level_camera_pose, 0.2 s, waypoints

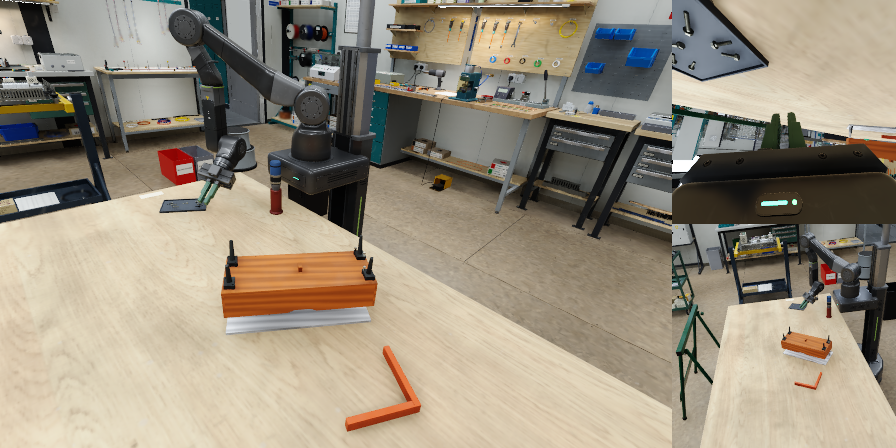R -400 489 1017, -27 58 -77, 96 20 -18, 10. Base. Camera 552, 3 48 88, 100 -7 0
R400622504473558423596520482010 B500500500

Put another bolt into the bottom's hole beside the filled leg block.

R390624513458558430589513456010
